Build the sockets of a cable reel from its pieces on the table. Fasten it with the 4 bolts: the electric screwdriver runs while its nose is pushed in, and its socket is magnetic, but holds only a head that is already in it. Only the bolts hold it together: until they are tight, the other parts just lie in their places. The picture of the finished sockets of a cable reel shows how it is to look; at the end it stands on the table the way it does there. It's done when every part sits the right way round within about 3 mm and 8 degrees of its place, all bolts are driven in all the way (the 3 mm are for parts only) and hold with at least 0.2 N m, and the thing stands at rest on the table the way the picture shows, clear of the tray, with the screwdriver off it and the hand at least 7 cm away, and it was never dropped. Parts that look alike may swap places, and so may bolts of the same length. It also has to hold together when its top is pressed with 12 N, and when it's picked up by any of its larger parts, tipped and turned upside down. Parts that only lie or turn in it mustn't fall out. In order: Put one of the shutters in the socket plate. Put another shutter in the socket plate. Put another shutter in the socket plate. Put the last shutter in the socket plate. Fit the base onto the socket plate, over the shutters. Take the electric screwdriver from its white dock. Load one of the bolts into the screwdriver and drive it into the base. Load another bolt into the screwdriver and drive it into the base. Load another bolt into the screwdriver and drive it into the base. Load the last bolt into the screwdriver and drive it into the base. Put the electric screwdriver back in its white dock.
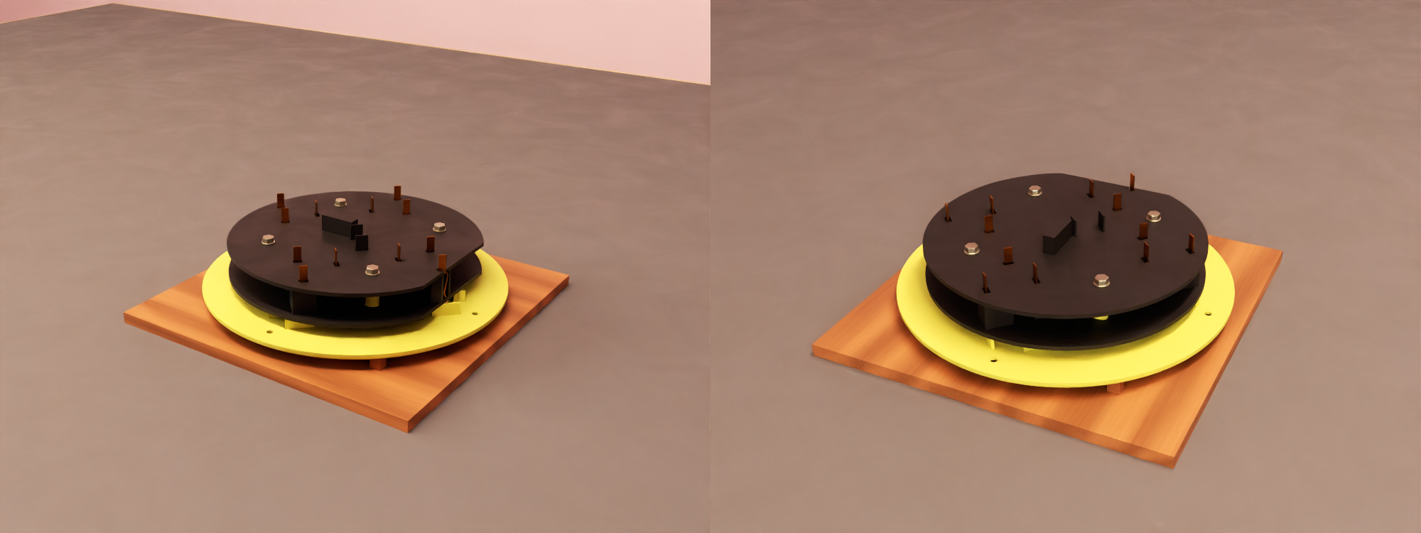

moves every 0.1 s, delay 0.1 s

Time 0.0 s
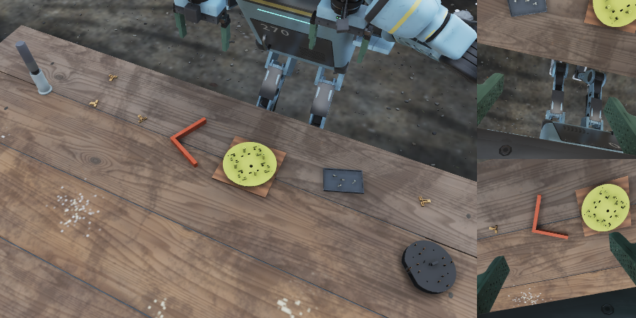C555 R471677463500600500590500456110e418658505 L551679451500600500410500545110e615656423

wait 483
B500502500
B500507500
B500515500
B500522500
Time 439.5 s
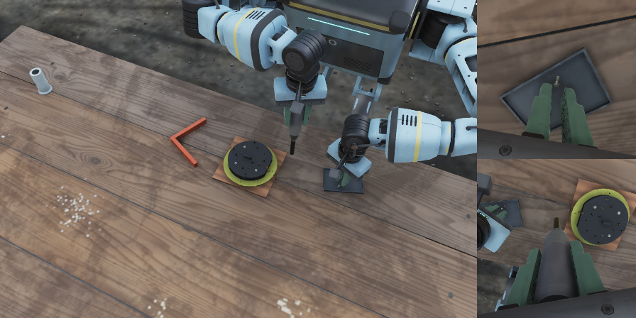C555 R526703417500600500400500496031e471661469 L564763413499600500436500576012e638691400

L500500500
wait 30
L500502500
L500504500500499500500
L500507500500498500500
L500508500500498500500
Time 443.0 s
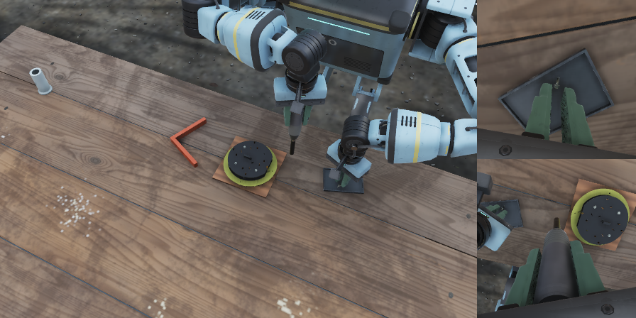C555 R526703417500600500400500496031e471661469 L564764413499600500435500576012e638691400

L500507500
L500505500
L500503500
hold
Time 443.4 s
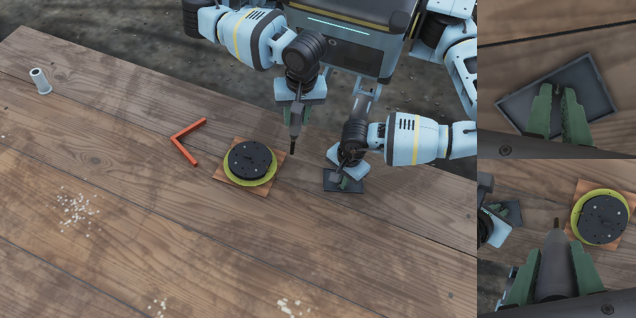C555 R526703417500600500400500496031e471661469 L564767413499600500434500575012e637693400

hold
L500500500500500500488
hold
hold
hold
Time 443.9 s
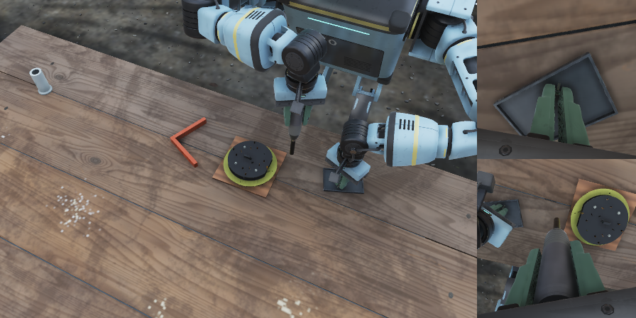C555 R526703417500600500400500496031e471661469 L564767413499600500434500575006e637693400

L500500501
L500500502
L501500504
L502500506
L502499507
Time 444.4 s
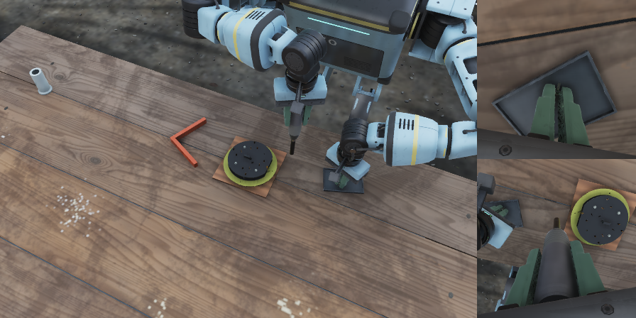C555 R526703417500600500400500496031e471661469 L564767414499600500434500575006e637693400

L501499506
L500500504500500500514
L500500502500500500506
hold
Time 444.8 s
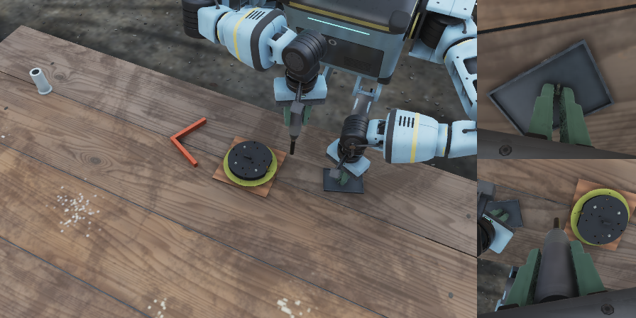C555 R526703417500600500400500496031e471661469 L564767416499600500434500575016e637693400

hold
L499500499
L498499498
L496498497
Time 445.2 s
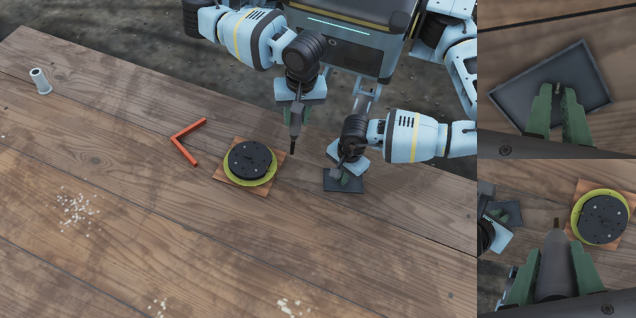C555 R526703417500600500400500496031e471661469 L564767416499600500434500575012e637693400

L494497495
L494497495
L495497495
L496498497e496495499
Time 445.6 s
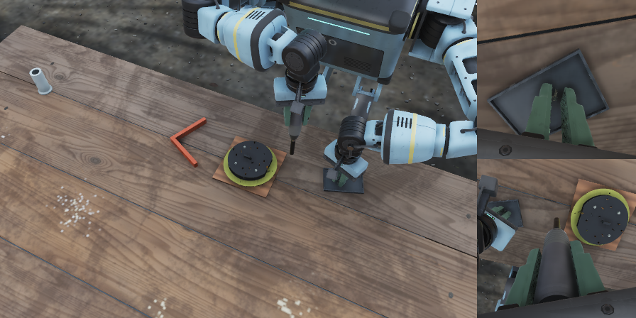C555 R526703417500600500400500496031e471661469 L562766414499600500434500575012e636693400

L498499499
hold
hold
hold
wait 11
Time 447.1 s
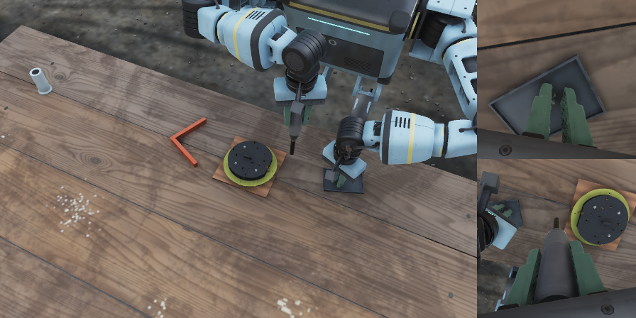C555 R526703417500600500400500496031e471661469 L561766413499600500434500575012e635692399

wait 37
L500502499
L500504499500499500500
L500505500
L500505501
hold
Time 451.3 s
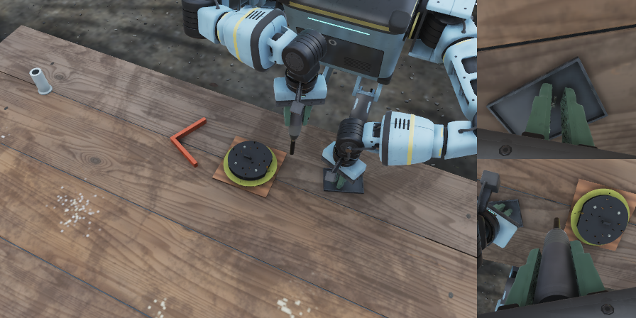C555 R526703417500600500400500496031e471661469 L561767413499600500433500574012e634693399

L500501500
L500501500500500500488
hold
hold
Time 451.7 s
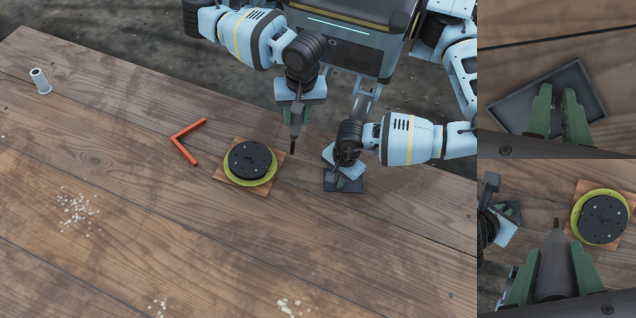C555 R526703417500600500400500496031e471661469 L561768413499600500433500574006e634693399

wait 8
L500500500
L500497500
L500492500501499500500
L499487500
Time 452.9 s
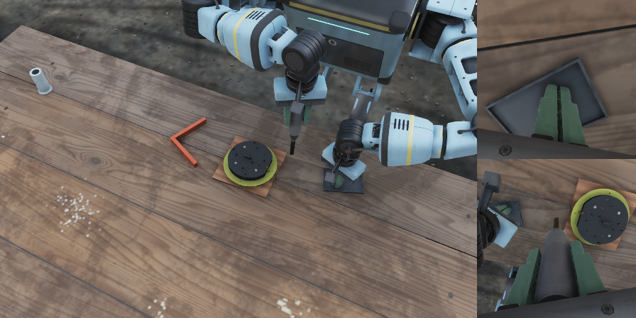C555 R526703417500600500400500496031e471661469 L561767413499600500433500574002e634693399

L497486500503497501500
L494486501506494502500
L491488501508491502500
L489492502511489502500
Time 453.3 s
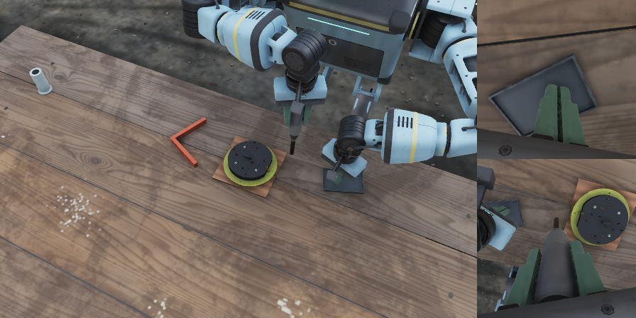C555 R526703417500600500400500496031e471661469 L560761413498600505429495570002e635691399

L487495503513488502500
L487496503513488502500
L487496502513487501500
L486495502513487501500
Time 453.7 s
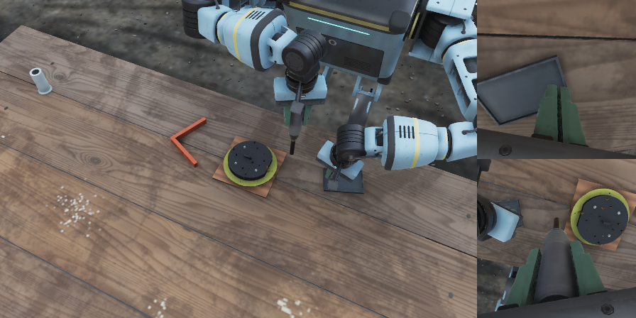C555 R526703417500600500400500496031e471661469 L554758414493597522418482555002e634693399

L486496503514488500500
L487496502514488500500e493505500
L487495502514488499500
L486494502514489498500
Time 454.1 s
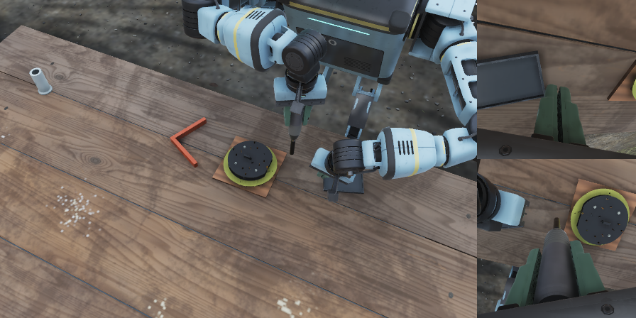C555 R526703417500600500400500496031e471661469 L548756415486591540410472533002e632696400

L486494502515489498500
L487495501515489497500
L487495501515490497500
L487494502515490496500
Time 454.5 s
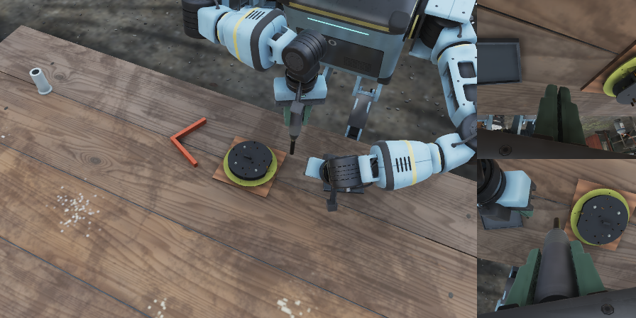C555 R526703417500600500400500496031e471661469 L542754416481580556405470511002e627700400

L487494502515490496500
L487494502515491495500
L487494502515491495500
L487494501515491495500
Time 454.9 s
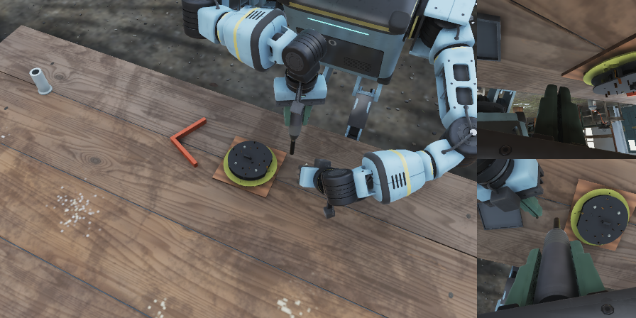C555 R526703417500600500400500496031e471661469 L536751416476567570403476490002e622704401

L488494501516493494500e484506504
L487494501516493494500
R500501500 L488494501514494494500
R500504500 L490495501513495494500
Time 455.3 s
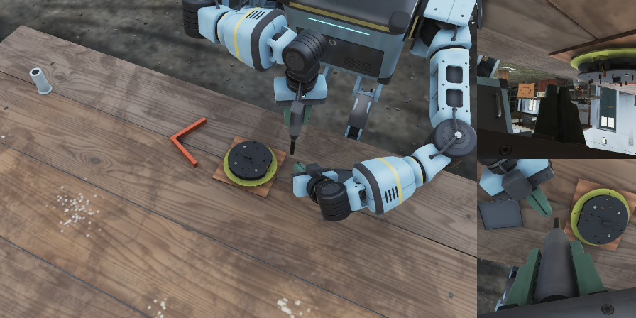C555 R526703417500600500400500496031e471661469 L530748417472551582404489474002e615707403

R500506499 L492496500510497496500
R500507499 L495498500506498498500
R500505499 L498499500503499499500
R500502500 L499500500501499499500
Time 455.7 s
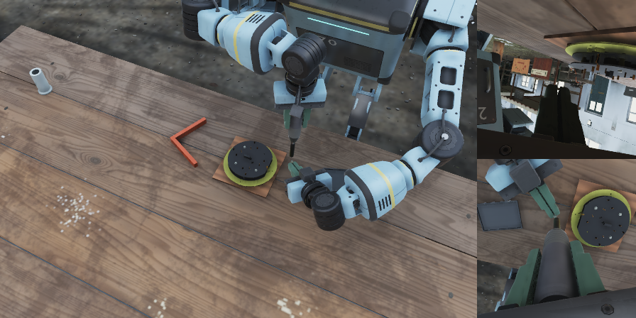C555 R526705416501600500400501496031e471663469 L527746417471540587405499468002e610710404

hold
hold
hold
hold
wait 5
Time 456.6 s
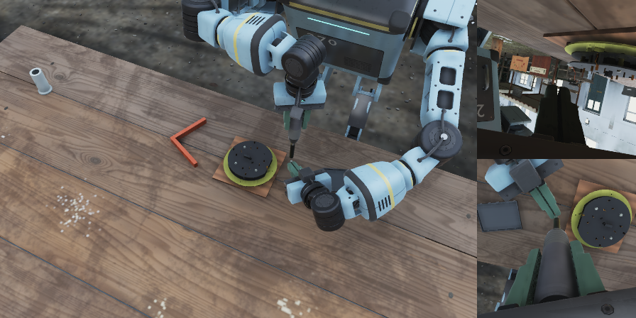C555 R526706416500600500400500496031e471663469 L527746417470539587405500468002e610710405

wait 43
R500502500
R501506499
R501509499
R501509499
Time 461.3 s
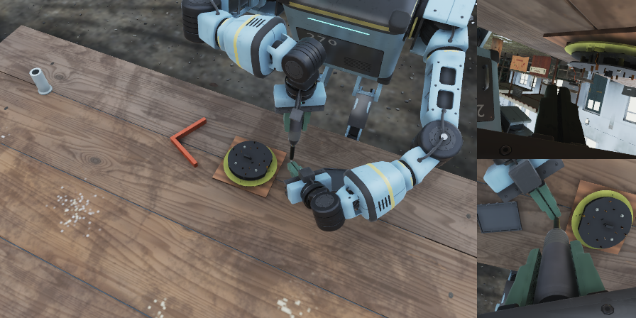C555 R527708416501600500400501496031e471664468 L527746417470539587405500468002e610710405

R500507499 L500499500
R500504500
hold
R500501501
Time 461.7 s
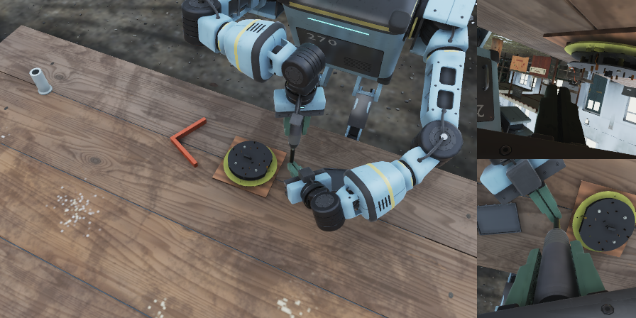C555 R527711416501600500400501496031e470666468 L527746417470539587405500467002e610710405

hold
R499500501
hold
R500500501500500501500
R500501501 L501499500502500500500
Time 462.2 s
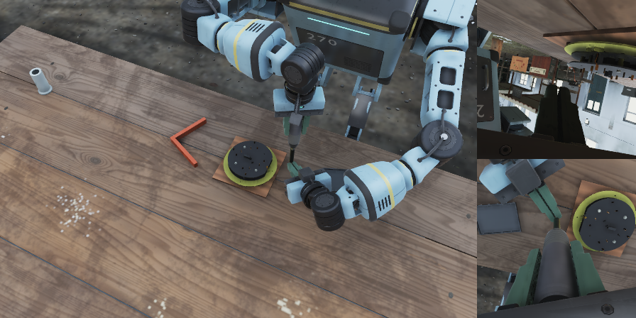C555 R526711416501600500400501496031e470666468 L527746417470539587405500467002e610710405

L500499501505500501500
R499501500 L500499501508500502500
L500499502511500502500
R500500499 L500499501511500502500
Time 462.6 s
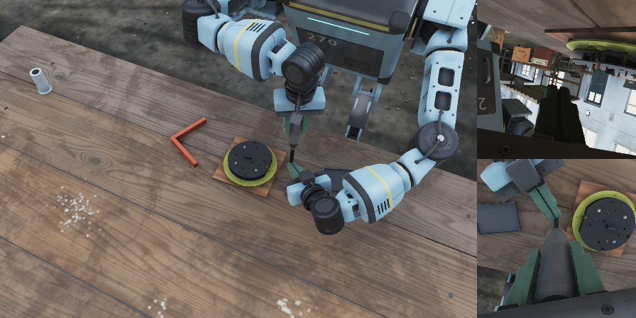C555 R527711416501600500400501496031e470666468 L527746417469531590405502467002e609712406

L500499501508500502500
L500499501505500501500e496509505
hold
hold
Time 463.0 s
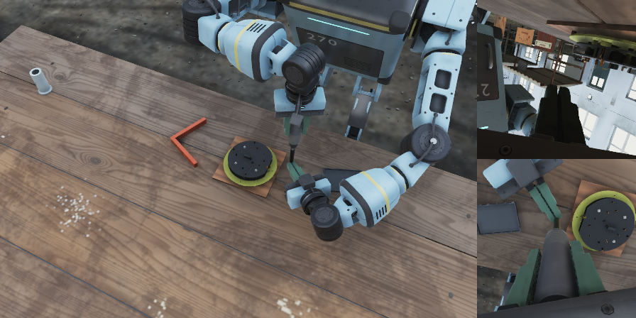C555 R527711416500600500400500496031e470666468 L526746417469521593405503467002e606716408

hold
hold
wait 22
R499500500500497500500
R500500499500490500500
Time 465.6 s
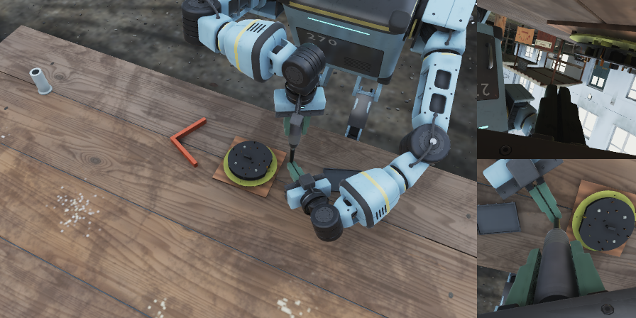C555 R527711416500600500400500495031e470666468 L526746417469521593405503467002e606717408

R500501500500485500500
R500501500500484501500
R500500500500484500500
R500499500500484500500
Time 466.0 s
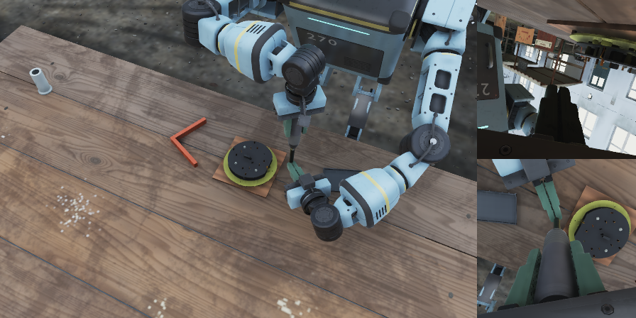C555 R527711416500600501404501474031e470667468 L526746417469521593406503467001e606717408

R500499500500484500500
R500499500500484500500
R500499500499490500500
R500499500499500501500
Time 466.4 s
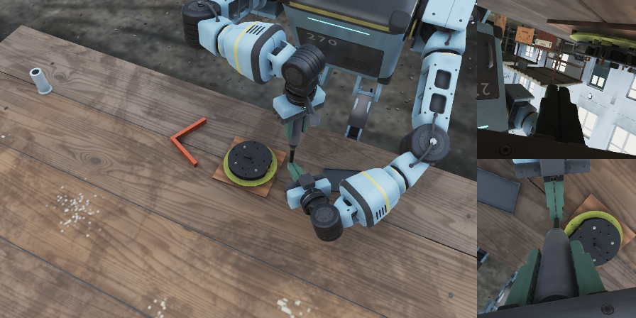C555 R527711416501600501412501452031e470668468 L526746417469521593405503467001e606717408

R500499500500506501500
R500500500500508501500
R500499500500506500500
hold
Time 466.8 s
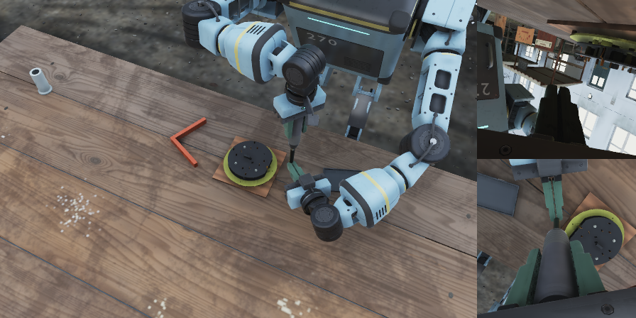C555 R527711416500600501409501459031e471667468 L527746417469521593405503467002e606717408

R499498500
hold
R500498500
hold
hold
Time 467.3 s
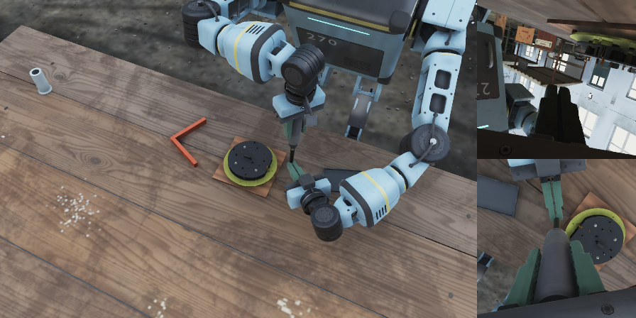C555 R527711416501600501408501460031e470667468 L526746417469521593405503468002e606717408

hold
hold
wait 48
L500501501500500500514
L500501501500500500510
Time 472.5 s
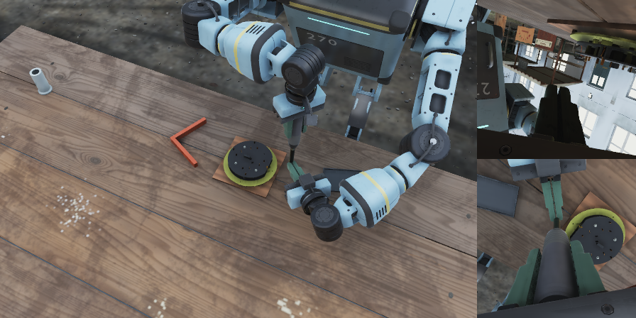C555 R527711416501600501408501460031e470667468 L527746417469521593405503467002e606717408

hold
hold
R500499501 L500499499
R500497501 L501499497499500500500
R498495502500501500500 L500499496
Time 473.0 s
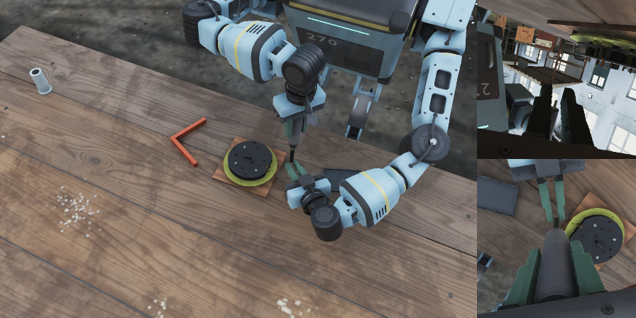C555 R527711416500600501408501460031e470667468 L527746417469521593405503467012e606717408

R494496506500504500500 L496499498497499499500
R490498511500507500500 L491500502494497497500
R483503519500511500500e479498515 L482502510491495496500
R478509525500514500500 L475504517488493495500e503493496
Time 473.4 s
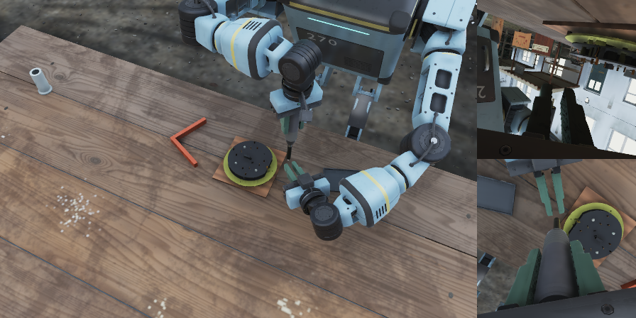C555 R524710418500600501406501465031e467667470 L525746417467526591406503465012e606715408

R475514528500515500500e470505524 L469505523486492495500
R475519528501515500500 L468508526486490494488e501495495
R480513521499513500500e478504522 L469503522486490496500
R486517516501509500500 L475512521489491496500e494495498
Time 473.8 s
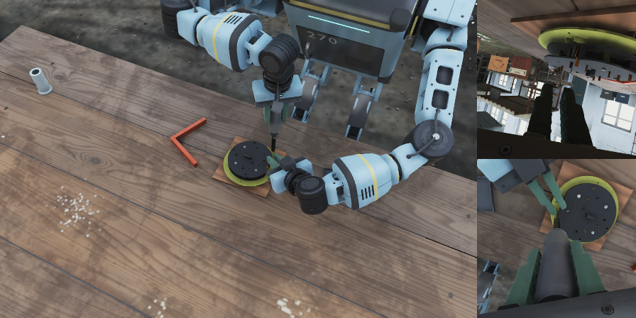C555 R514715429501600499401501487031e455669480 L512748426460546579411502454003e606711406

R492511507500504500500e492503508 L480508514492493498500
R497513504501502501500 L489515511495496498500
R499504500 L494507504
R500503500500500500500 L499507502499499500500
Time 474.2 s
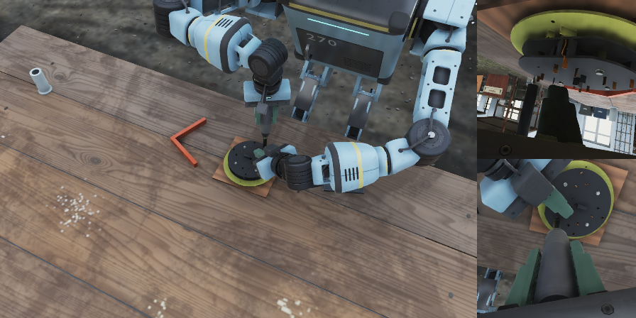C555 R509722434500600500400500496031e450672484 L503753432455557569416500445000e603710406

R500502500 L501505500
hold
hold
L500500500
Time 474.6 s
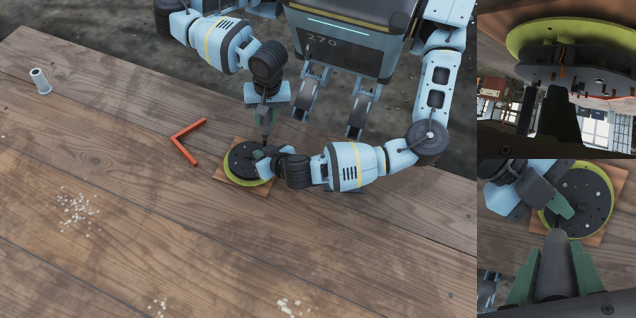C555 R509723434500600500400500496031e450672484 L503755433454558568417500444000e603711406

hold
hold
hold
hold
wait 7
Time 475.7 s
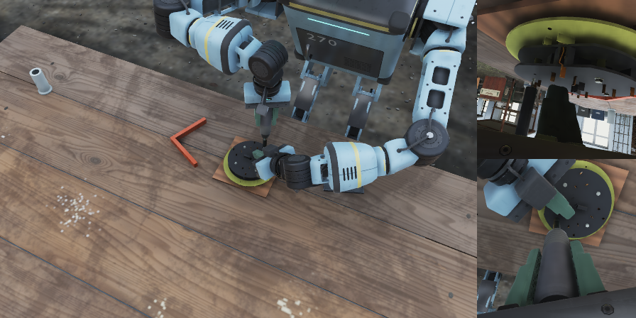C555 R509723434500600500400500496031e450672484 L503755433454558568417500444000e603711406

hold
hold
hold
hold
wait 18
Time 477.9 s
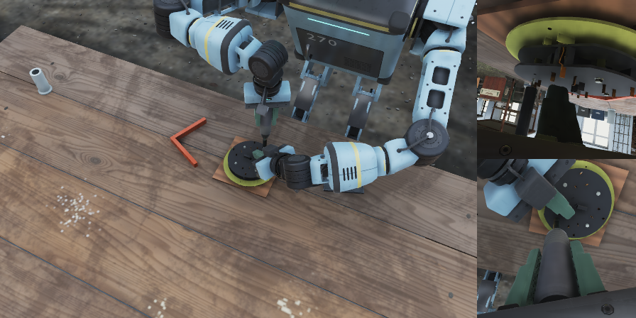C555 R509723434500600500400500496031e450672484 L503755433454558568417500444000e603711406

hold
hold
hold
hold
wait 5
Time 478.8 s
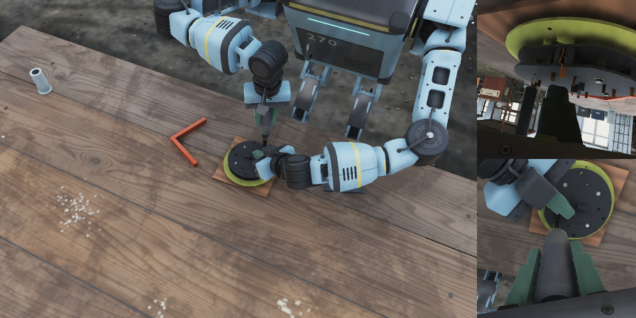C555 R509723434500600500400500496031e450672484 L503755433454558568417500444000e603711406

hold
hold
hold
hold
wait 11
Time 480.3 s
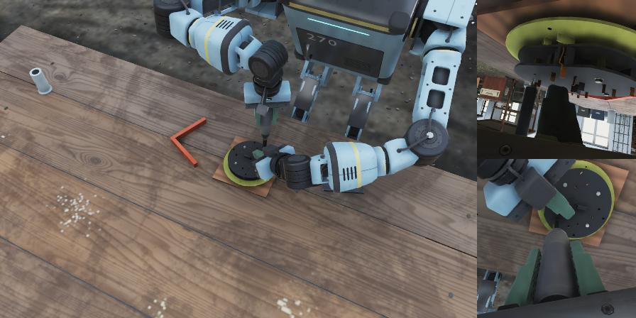C555 R509723434500600500400500496031e450672484 L503755433454558568417500444000e603711406

hold
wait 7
R500500500 L500502500
R500501500 L500504500
R500501501 L500505500
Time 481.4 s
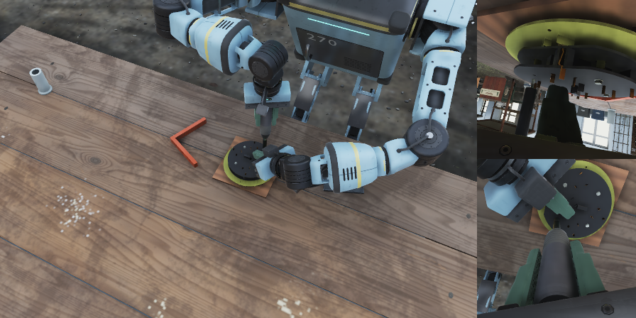C555 R509723434500600500400500496031e450672484 L503755433454558568417500444000e603711406

R500501501 L500505499
R500502500 L500505500
R500503500 L501505500500500499500
hold
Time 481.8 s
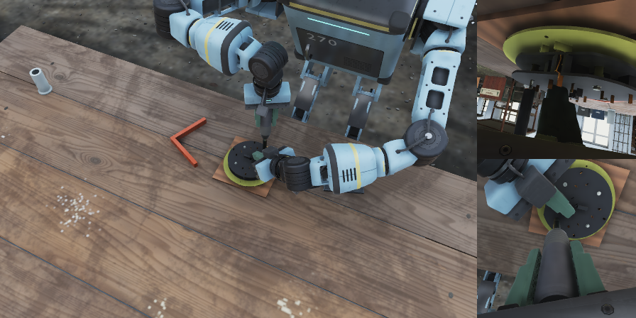C555 R509724434500600500400500496031e450673484 L502756433454557568417499444000e603712407

L501506500500500499500
hold
hold
hold
R500500500
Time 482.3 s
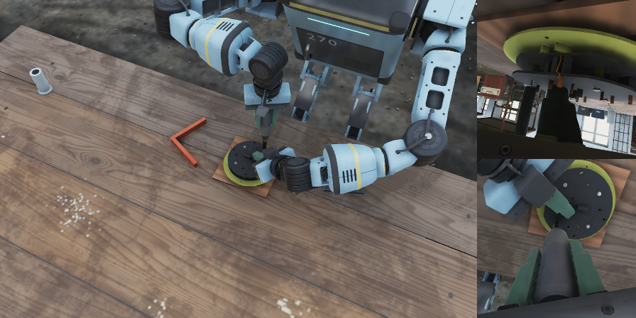C555 R509725434500600500400500496031e450673484 L503756433454557568417500444000e603712407

R500502500
R500504500
R500505500
R500506501
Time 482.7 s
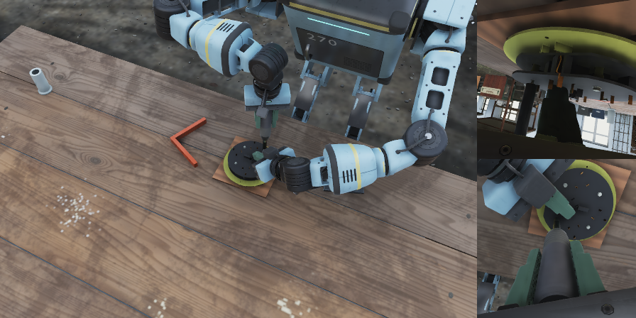C555 R509726434500600499400500496031e450674484 L503756433454557568417500444000e603712407

R500507501
R500507500
hold
R500506500
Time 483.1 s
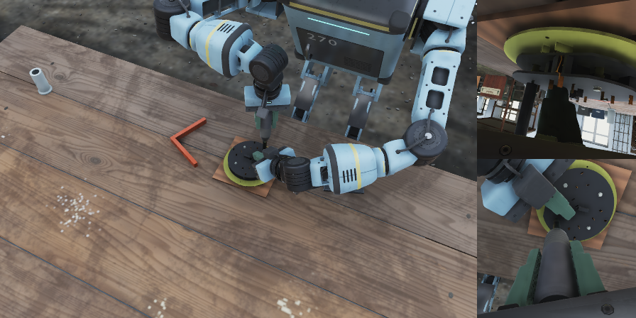C555 R510727434500600499400500496031e450674484 L503756433454557568417500444000e603712407

hold
hold
R499506501
hold
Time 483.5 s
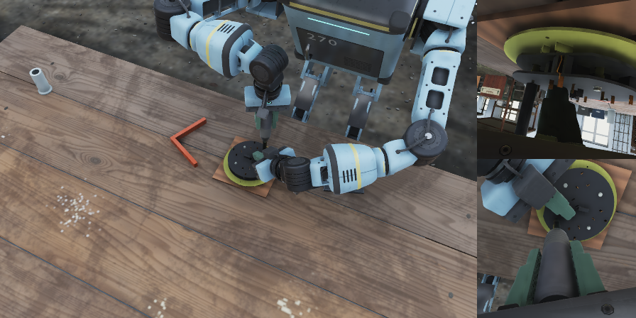C555 R510727434500600499400500496031e450674484 L503756433454557568417500444000e603712407

hold
R500506500
hold
hold
